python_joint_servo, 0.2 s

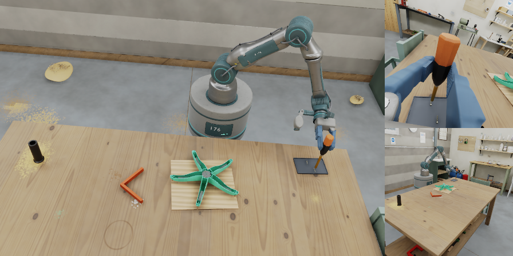R joints -72 40 115 -96 72 -25, 420 442 172, 97 -8 -24, -9 -100 0, 31. Torso joints 110. Base. Camera 1503 -129 1283, -71 -1 -70, -6 100 6
arm.servo_j([-1.260, 0.706, 2.013, -1.670, 1.257, -0.431])
arm.gripper.move(0.031)
torso.move(0.110)
base.move(0.000, 0.000, 0.000)

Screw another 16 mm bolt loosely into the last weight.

arm.servo_j([-1.253, 0.686, 2.012, -1.636, 1.246, -0.423])
arm.gripper.move(0.022)
